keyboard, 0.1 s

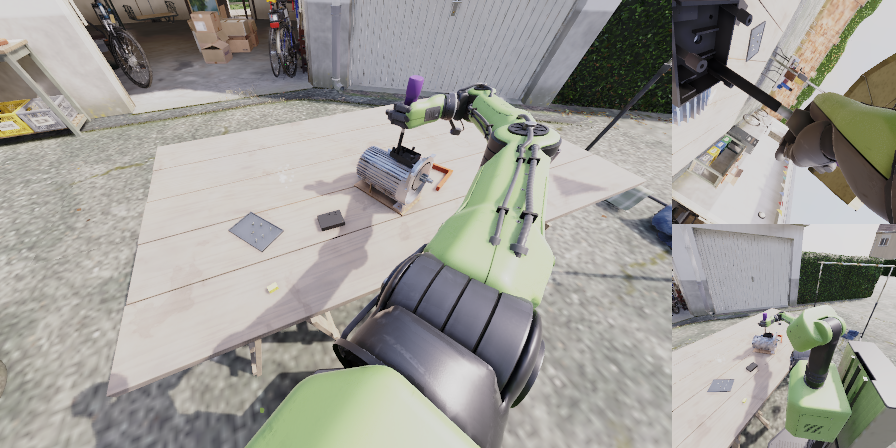R 160 290 673, -70 11 71, -70 9 -71, 0, tips 11 60 118, 20 49 119, 6 44 75, -9 36 66. Base. Head -48 50. Camera 559, 0 77 64, 100 0 0

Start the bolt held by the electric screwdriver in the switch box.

-
